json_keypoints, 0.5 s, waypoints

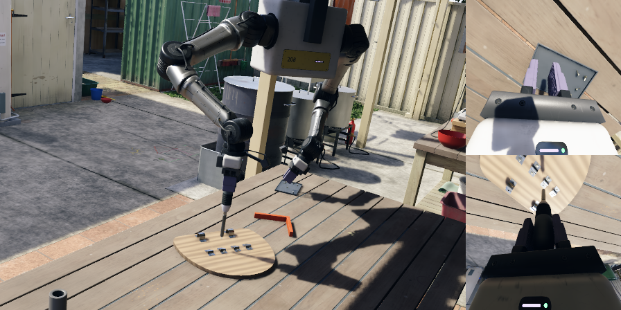R 460 -426 231, 0 0 -100, 87 -48 0, 31. L -4 68 58, -14 -46 -88, -90 43 -8, 22. Base. Camera 1803 -1072 801, -86 41 -30, 39 91 13
{"right": {"points": [459.3, -425.7, 351.5, 437.3, -413.4, 231.4, 482.1, -438.2, 231.5]}, "left": {"points": [12.8, 123.0, 163.5, -22.8, 77.3, 56.3, 14.7, 59.2, 59.7]}, "base": [0.0, 0.0, 0.000]}

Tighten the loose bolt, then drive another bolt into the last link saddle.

{"right": {"points": [459.5, -425.8, 352.5, 451.2, -421.0, 232.4, 468.7, -430.7, 232.5]}, "left": {"points": [-18.4, 123.1, 154.2, -52.1, 75.5, 47.2, -11.6, 65.4, 47.1]}, "base": [0.1, -0.2, 0.000]}
